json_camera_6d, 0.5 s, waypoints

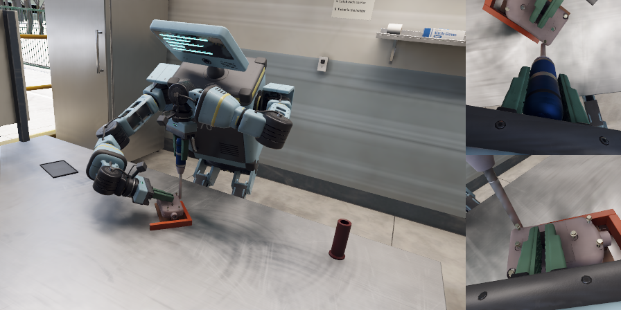R -213 143 1143, 83 31 46, 35 35 -87, 7. L -175 -2 1143, -8 93 35, -65 -31 69, 33. Base. Camera 603, 10 -93 -35
{"right": {"position": [-0.213, 0.143, 1.143], "rotation": [0.430, -0.885, -0.181, 0.355, 0.350, -0.867], "gripper": 0.007}, "left": {"position": [-0.175, -0.002, 1.143], "rotation": [-0.752, 0.176, -0.635, -0.654, -0.315, 0.688], "gripper": 0.033}, "base": [0.000, 0.000, 0.000]}

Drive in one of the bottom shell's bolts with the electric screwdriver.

{"right": {"position": [-0.214, 0.145, 1.144], "rotation": [0.436, -0.881, -0.181, 0.352, 0.352, -0.867], "gripper": 0.000}, "left": {"position": [-0.177, 0.002, 1.143], "rotation": [-0.750, 0.158, -0.642, -0.654, -0.325, 0.683], "gripper": 0.000}, "base": [0.000, 0.000, 0.000]}
